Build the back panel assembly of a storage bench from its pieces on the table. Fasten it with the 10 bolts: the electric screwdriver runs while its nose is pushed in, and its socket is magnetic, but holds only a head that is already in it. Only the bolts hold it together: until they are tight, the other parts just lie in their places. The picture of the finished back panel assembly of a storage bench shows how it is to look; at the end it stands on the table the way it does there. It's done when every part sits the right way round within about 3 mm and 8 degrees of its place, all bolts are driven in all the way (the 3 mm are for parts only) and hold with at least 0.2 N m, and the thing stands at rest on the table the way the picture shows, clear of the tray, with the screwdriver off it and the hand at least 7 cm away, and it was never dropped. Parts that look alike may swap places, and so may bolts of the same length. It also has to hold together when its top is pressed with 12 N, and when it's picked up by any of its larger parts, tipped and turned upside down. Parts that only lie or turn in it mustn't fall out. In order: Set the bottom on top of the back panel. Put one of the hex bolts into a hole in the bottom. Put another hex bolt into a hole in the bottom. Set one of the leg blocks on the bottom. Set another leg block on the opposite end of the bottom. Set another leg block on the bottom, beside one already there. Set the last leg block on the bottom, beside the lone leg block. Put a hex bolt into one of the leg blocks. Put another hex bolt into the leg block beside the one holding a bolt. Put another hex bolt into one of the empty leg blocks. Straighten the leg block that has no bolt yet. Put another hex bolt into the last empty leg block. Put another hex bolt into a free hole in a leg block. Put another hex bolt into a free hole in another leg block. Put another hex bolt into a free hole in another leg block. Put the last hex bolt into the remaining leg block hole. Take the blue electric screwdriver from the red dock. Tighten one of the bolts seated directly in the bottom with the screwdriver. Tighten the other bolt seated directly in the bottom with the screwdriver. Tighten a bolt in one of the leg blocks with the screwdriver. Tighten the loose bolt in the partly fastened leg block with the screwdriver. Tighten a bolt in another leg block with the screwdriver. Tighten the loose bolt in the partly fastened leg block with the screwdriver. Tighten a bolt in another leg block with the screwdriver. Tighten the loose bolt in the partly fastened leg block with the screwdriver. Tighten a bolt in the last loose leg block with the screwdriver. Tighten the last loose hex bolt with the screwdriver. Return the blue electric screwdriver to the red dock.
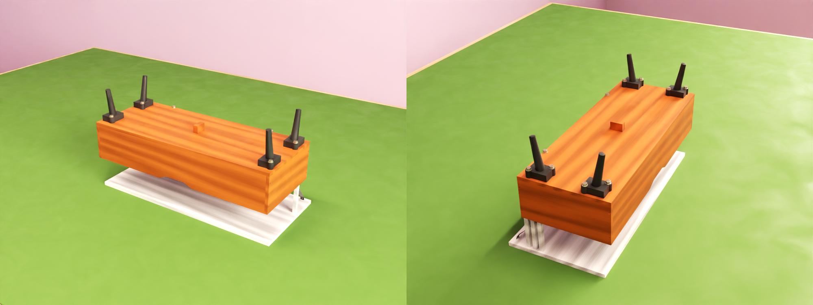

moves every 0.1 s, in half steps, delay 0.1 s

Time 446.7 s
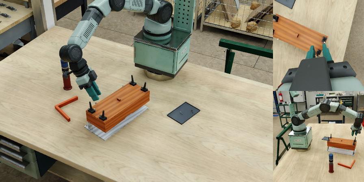C537 R461756578542590490484496401028e472672649

R602514493500528494500
R601516499500528494500
R600518501499528496500
R606518502499528496500e542464500
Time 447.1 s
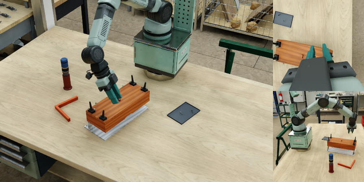C537 R483759576542589481464497407028e480662651

R602520508499528496500
R599524511497528495500
R597526517497528495500
R592528521497526497500
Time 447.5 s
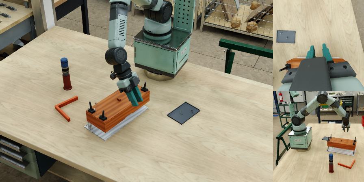C537 R506763577540587471445497417028e488655651

R591528523497526497500
R592530527497528495500
R588532533497528495500
R585534538497528497500
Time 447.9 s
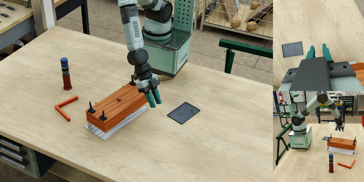C537 R526770582536585461429498430028e489655651

R584536542497528497500
R581534543497528497500
R579534549497528497500e480584456
R572534551496528499500
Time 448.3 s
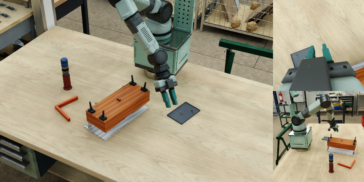C537 R544777590529583452416499446028e481667646

R569538554494528498500
R564542557494528498500e533598439
R560548558495528496500
R553550553496526499500
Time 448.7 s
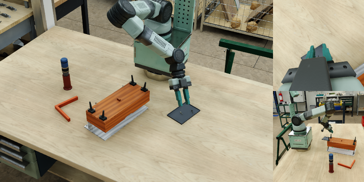C537 R559785602520581445406499465028e484686634

R545546547496522499500
R532540539496518499500e558578467
R521536527498514499500
R510528516499510502500
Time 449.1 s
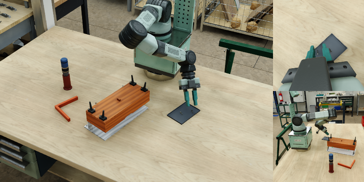C537 R569795612512579440402500481028e498705623

R504516507
hold
hold
hold
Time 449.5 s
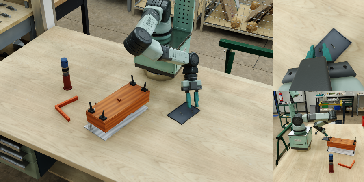C537 R571799614508579439401499486028e502710622

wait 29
R500504500500500500483
R500512500
R500520500
R500520500
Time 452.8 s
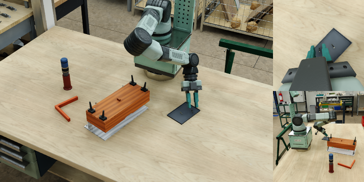C537 R571800614508579439401499486018e502711622

R500518500e498522501
R500514500
R500510500
R500508500
